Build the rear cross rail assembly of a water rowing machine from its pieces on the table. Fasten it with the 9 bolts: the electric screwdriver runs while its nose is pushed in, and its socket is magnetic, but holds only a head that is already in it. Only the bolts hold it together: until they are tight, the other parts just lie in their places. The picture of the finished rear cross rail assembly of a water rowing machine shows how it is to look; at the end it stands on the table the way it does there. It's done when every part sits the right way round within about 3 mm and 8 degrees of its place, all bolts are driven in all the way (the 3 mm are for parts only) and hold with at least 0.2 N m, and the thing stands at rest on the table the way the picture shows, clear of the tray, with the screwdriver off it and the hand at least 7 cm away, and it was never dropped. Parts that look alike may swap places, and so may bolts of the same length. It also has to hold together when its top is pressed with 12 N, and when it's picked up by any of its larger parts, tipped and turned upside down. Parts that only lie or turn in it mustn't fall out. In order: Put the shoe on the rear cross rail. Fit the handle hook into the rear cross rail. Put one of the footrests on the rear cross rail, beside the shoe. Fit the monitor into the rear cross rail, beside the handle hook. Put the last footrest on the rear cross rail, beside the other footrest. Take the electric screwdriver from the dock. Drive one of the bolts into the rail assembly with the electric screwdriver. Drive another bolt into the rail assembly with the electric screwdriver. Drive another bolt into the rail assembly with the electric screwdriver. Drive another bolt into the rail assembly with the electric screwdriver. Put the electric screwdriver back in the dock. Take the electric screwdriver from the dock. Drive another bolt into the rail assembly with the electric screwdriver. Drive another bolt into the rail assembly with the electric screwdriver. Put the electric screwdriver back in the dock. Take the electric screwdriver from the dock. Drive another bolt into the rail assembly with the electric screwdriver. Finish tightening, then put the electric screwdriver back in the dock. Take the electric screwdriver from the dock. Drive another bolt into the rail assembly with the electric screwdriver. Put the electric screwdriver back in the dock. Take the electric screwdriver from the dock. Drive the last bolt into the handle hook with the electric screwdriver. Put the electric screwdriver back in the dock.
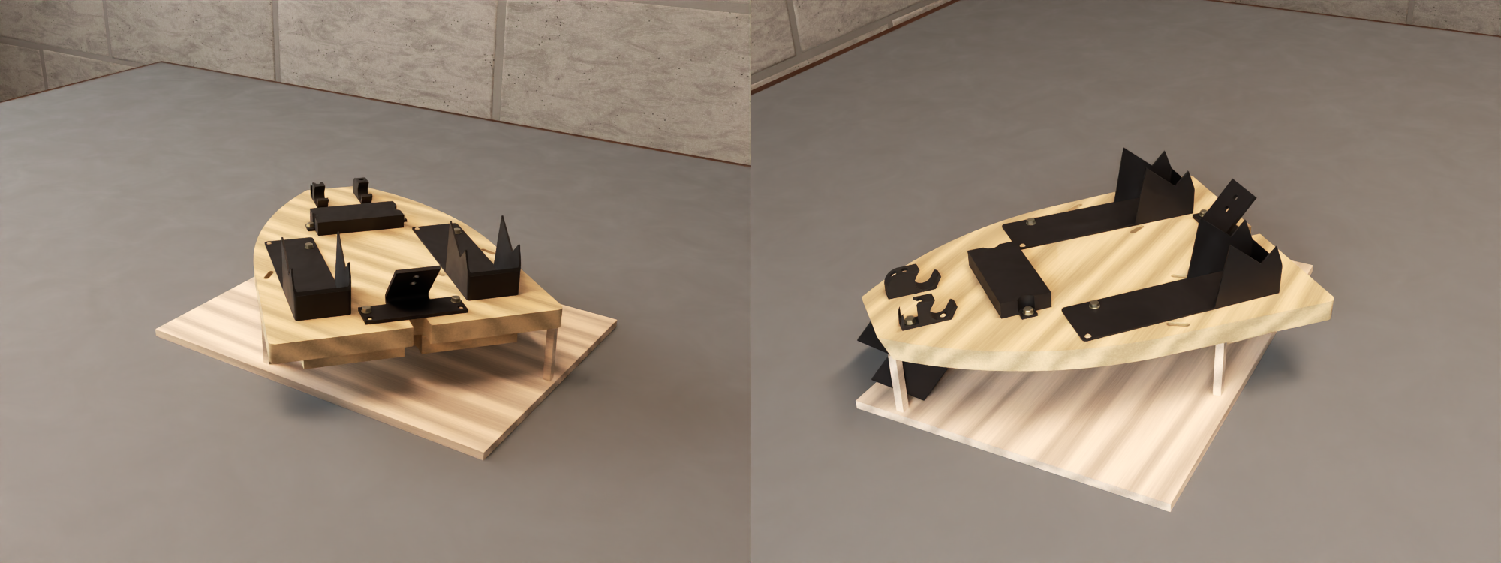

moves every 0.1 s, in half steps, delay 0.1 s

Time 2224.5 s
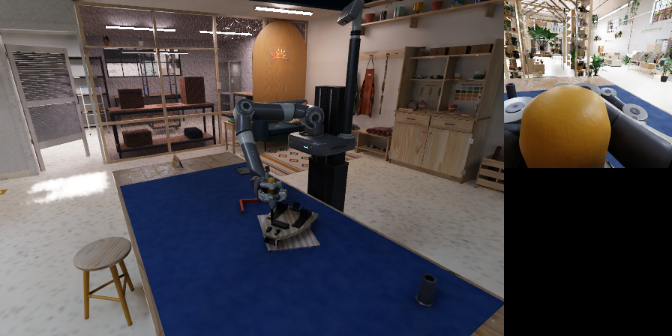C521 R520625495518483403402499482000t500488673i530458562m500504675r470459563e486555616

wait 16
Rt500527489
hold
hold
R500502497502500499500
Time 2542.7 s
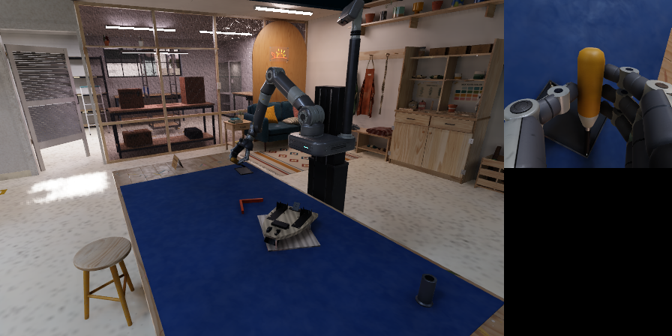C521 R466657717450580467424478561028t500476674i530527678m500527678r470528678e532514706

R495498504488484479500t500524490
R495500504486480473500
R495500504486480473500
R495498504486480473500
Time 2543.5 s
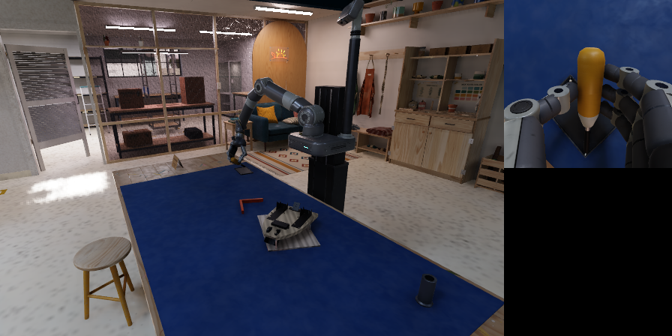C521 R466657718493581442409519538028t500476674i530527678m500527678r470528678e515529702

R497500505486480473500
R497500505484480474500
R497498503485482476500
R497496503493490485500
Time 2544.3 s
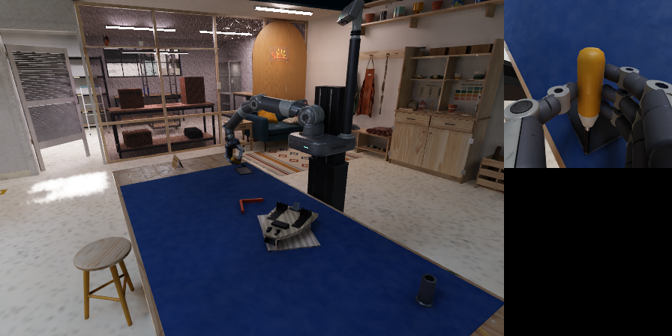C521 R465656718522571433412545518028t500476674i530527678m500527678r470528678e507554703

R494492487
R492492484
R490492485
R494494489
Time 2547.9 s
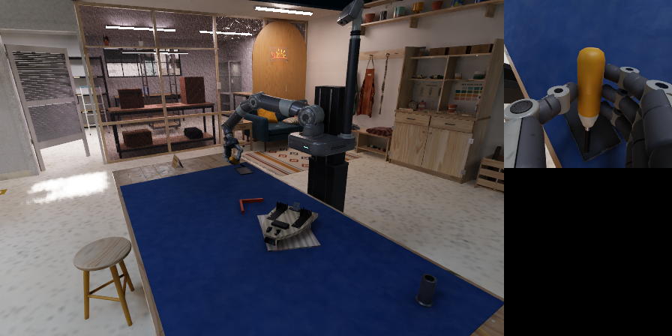C521 R463654714522571433412545518028t500476674i530527678m500527678r470528678e505551701

hold
hold
hold
hold
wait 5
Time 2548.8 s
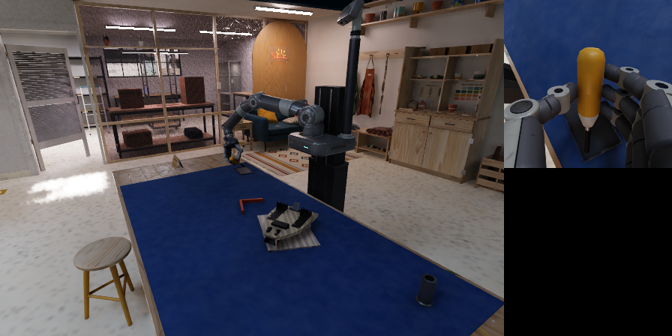C521 R463654714522571433412545518028t500476674i530527678m500527678r470528678e505551701

hold
hold
hold
hold
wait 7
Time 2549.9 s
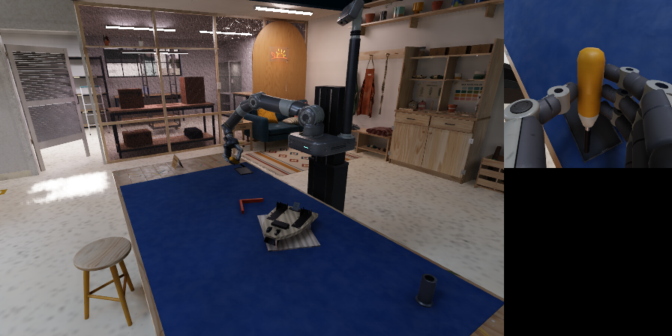C521 R463654714522571433412545518028t500476674i530527678m500527678r470528678e505551701

hold
hold
hold
hold
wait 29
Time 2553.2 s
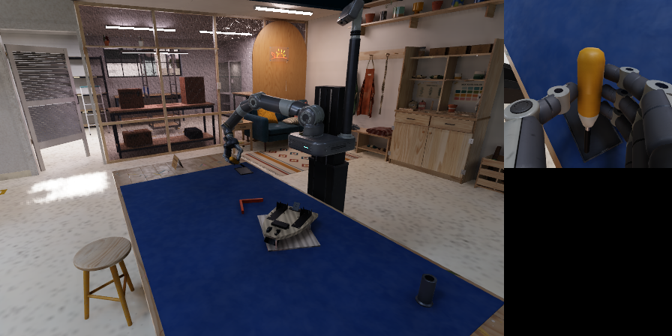C521 R463654714522571433412545518028t500476674i530527678m500527678r470528678e505551701

hold
hold
hold
hold
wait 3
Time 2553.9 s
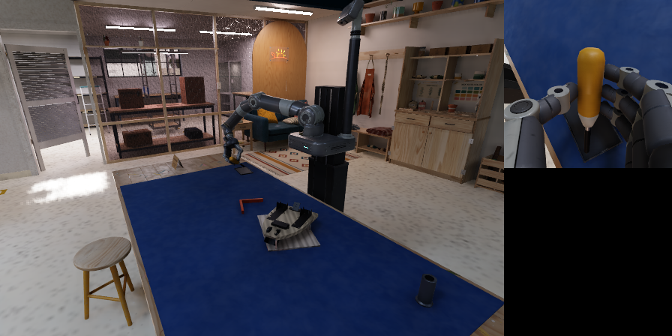C521 R463654714522571433412545518028t500476674i530527678m500527678r470528678e505551701

hold
hold
hold
hold
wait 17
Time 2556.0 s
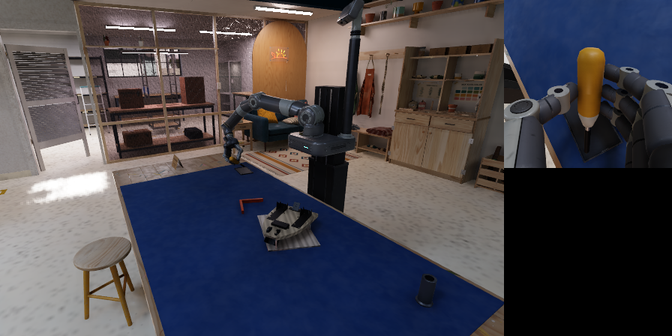C521 R463654714522571433412545518028t500476674i530527678m500527678r470528678e505551701

hold
hold
hold
hold
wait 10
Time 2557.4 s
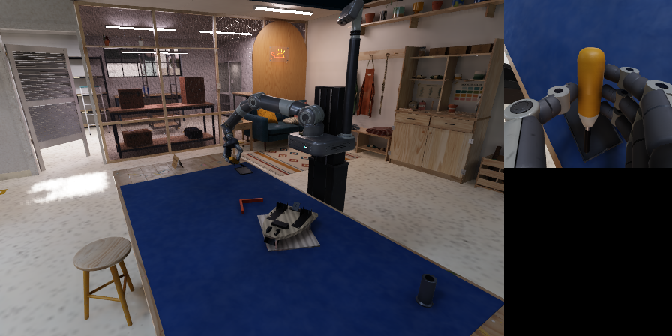C521 R463654714522571433412545518028t500476674i530527678m500527678r470528678e505551701

hold
hold
hold
hold
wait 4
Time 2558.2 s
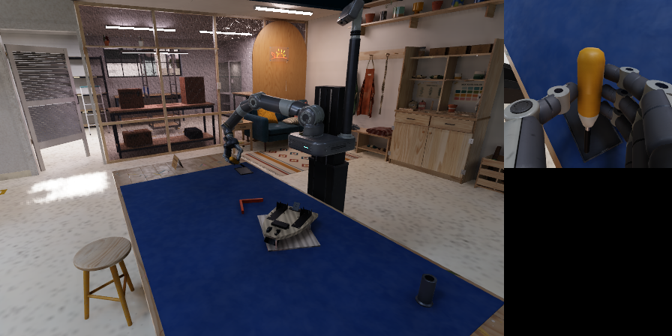C521 R463654714522571433412545518028t500476674i530527678m500527678r470528678e505551701

hold
hold
hold
hold
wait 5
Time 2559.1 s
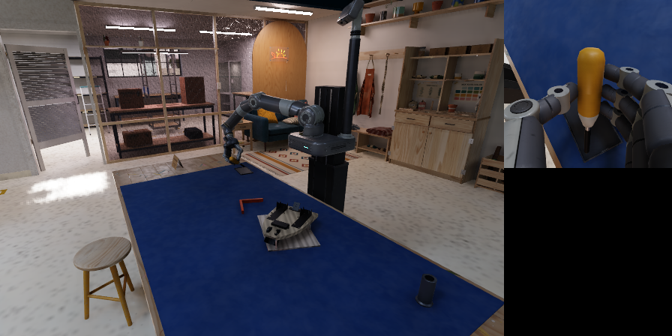C521 R463654714522571433412545518028t500476674i530527678m500527678r470528678e505551701

hold
hold
hold
hold
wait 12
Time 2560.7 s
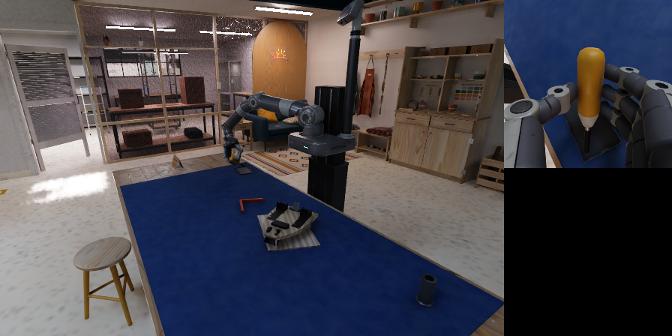C521 R463654714522571433412545518028t500476674i530527678m500527678r470528678e505551701

hold
hold
hold
hold
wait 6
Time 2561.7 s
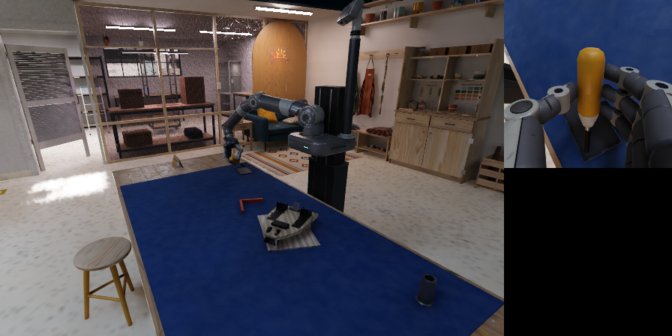C521 R463654714522571433412545518028t500476674i530527678m500527678r470528678e505551701

hold
hold
hold
hold
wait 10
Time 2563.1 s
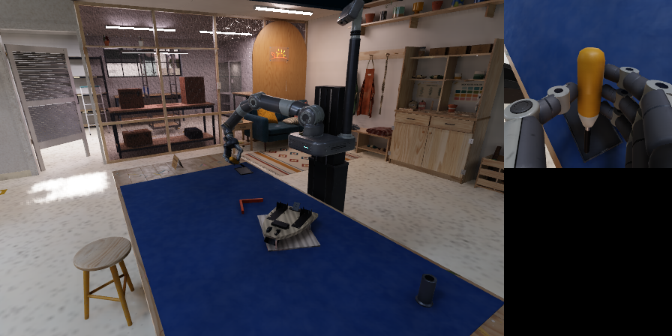C521 R463654714522571433412545518028t500476674i530527678m500527678r470528678e505551701

hold
hold
hold
hold
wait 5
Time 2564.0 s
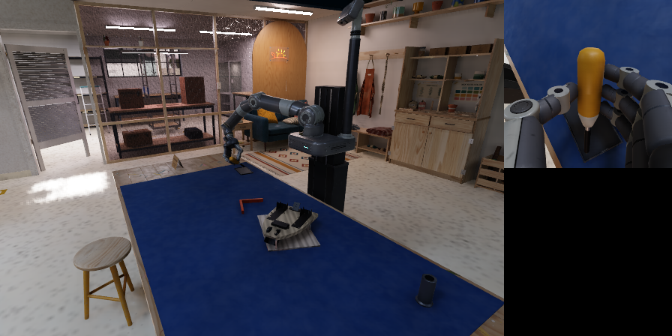C521 R463654714522571433412545518028t500476674i530527678m500527678r470528678e505551701

hold
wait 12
R500494497498500501500
R499488493
R495478478497500503500
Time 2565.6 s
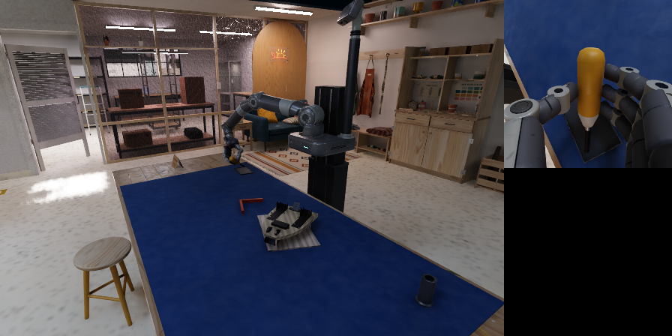C521 R463653714522570433412544518028t500476674i530527678m500527678r470528678e506550701

R490466459493500504500
R487460438489500506500
R485460419488500507500m500486496
R483462410485500507500
